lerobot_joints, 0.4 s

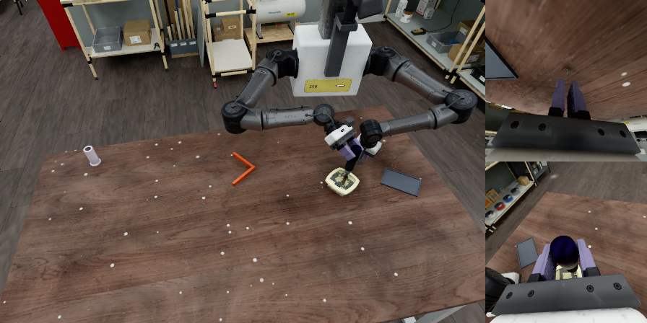R joints 84 34 -80 121 38 -56 -121, 539 1 1006, 69 58 -44, 64 -77 0, 37. L joints 91 35 -108 123 -89 86 42, 367 141 804, -18 18 -97, -71 -70 0, 9. Torso joints 204. Base. Camera 1287 -385 1824, -66 -1 -75, 1 100 -2
{"right_j1.pos": 84.5, "right_j2.pos": 34.0, "right_j3.pos": -80.2, "right_j4.pos": 120.5, "right_j5.pos": 37.9, "right_j6.pos": -56.2, "right_j7.pos": -120.7, "right_grip.pos": 39, "left_j1.pos": 91.0, "left_j2.pos": 34.9, "left_j3.pos": -107.6, "left_j4.pos": 123.3, "left_j5.pos": -88.5, "left_j6.pos": 86.1, "left_j7.pos": 42.5, "left_grip.pos": 10, "t1.pos": 204.3, "forward.pos": 0.0, "left.pos": 0.0, "turn_left.pos": 0.0}

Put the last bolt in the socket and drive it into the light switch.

{"right_j1.pos": 84.5, "right_j2.pos": 34.0, "right_j3.pos": -80.2, "right_j4.pos": 120.5, "right_j5.pos": 37.9, "right_j6.pos": -56.2, "right_j7.pos": -120.7, "right_grip.pos": 29, "left_j1.pos": 90.9, "left_j2.pos": 34.7, "left_j3.pos": -107.7, "left_j4.pos": 123.2, "left_j5.pos": -88.5, "left_j6.pos": 86.2, "left_j7.pos": 42.5, "left_grip.pos": 10, "t1.pos": 204.4, "forward.pos": -0.2, "left.pos": 0.0, "turn_left.pos": 0.0}
